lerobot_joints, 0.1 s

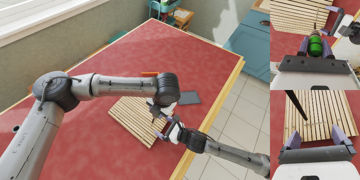R joints 32 60 -74 125 14 -24 -141, 403 -150 48, 54 66 -53, 78 -63 0, 94. L joints 85 4 -88 99 86 -93 55, 421 -97 215, 0 0 -100, -63 -77 0, 37. Torso joints 388. Base. Head 0 58. Camera 229 0 683, 54 0 -84, 0 -100 0
{"right_j1.pos": 32.4, "right_j2.pos": 59.6, "right_j3.pos": -74.2, "right_j4.pos": 125.0, "right_j5.pos": 13.8, "right_j6.pos": -24.2, "right_j7.pos": -141.1, "right_grip.pos": 100, "left_j1.pos": 85.5, "left_j2.pos": 4.1, "left_j3.pos": -87.9, "left_j4.pos": 98.5, "left_j5.pos": 85.9, "left_j6.pos": -92.6, "left_j7.pos": 55.0, "left_grip.pos": 40, "t1.pos": 387.6, "forward.pos": 0.0, "left.pos": 0.0, "turn_left.pos": 0.0, "pan.pos": -0.3, "tilt.pos": 57.6}

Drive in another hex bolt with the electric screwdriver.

{"right_j1.pos": 32.4, "right_j2.pos": 59.5, "right_j3.pos": -74.3, "right_j4.pos": 124.9, "right_j5.pos": 13.9, "right_j6.pos": -24.2, "right_j7.pos": -141.1, "right_grip.pos": 100, "left_j1.pos": 85.5, "left_j2.pos": 4.1, "left_j3.pos": -87.9, "left_j4.pos": 98.6, "left_j5.pos": 86.0, "left_j6.pos": -92.6, "left_j7.pos": 55.1, "left_grip.pos": 30, "t1.pos": 387.7, "forward.pos": 0.1, "left.pos": 0.2, "turn_left.pos": 0.0, "pan.pos": -0.4, "tilt.pos": 57.6}
